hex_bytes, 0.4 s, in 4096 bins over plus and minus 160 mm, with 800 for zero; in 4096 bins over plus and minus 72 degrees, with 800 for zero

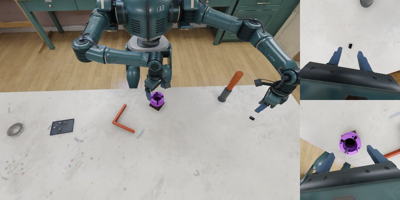R 25 613 466, 4 100 0, -67 2 -75, 100. L 532 610 369, 0 100 0, 66 0 76, 48. Base. Camera 724, -1 83 56, 100 1 0

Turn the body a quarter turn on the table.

8068018077E97E281618577C84BAA9809802841907800800800
